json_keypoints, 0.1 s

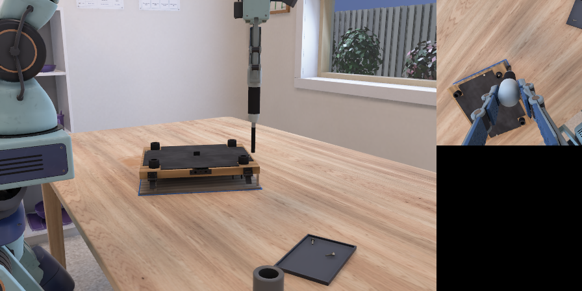R 558 -4 301, 0 1 -100, -54 -84 -1, 35. Base. Camera -43 -867 375, 48 84 -24, 87 -50 -1
{"arm": {"points": [558.0, -4.6, 420.9, 572.6, 19.8, 301.0, 542.8, -26.9, 300.7]}, "base": [0.0, 0.0, 0.000]}

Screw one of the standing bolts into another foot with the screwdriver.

{"arm": {"points": [581.6, 32.3, 418.6, 587.1, 41.9, 298.7, 576.4, 25.0, 298.5]}, "base": [0.0, 0.2, 0.000]}
